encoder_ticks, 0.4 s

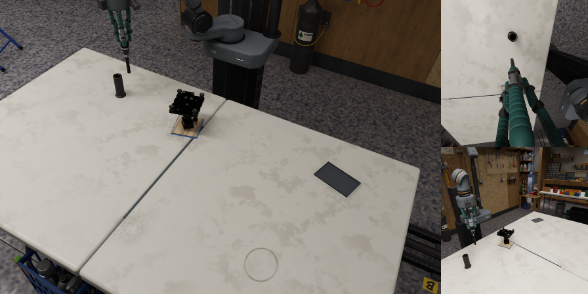R joints 38 -7 15 76 -34 110 -15, 475 -266 313, 0 2 -100, -78 -62 -1, 32. Torso joints 691. Base. Camera 1547 648 1098, -65 -29 -71, -44 90 4
2479,1971,2220,2908,1658,3299,1878,32,691,0,0,2048

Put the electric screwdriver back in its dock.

2541,2003,2295,2850,1669,3271,1797,0,691,0,0,2048
